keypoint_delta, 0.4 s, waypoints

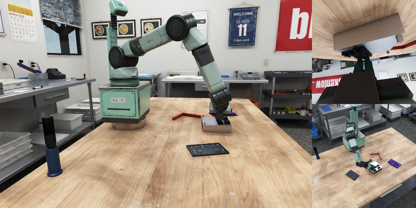R 323 298 1017, 26 60 75, -95 0 32, 8. Camera 372, 0 22 98, 100 2 0

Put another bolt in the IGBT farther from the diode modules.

R500504503493500502509500497
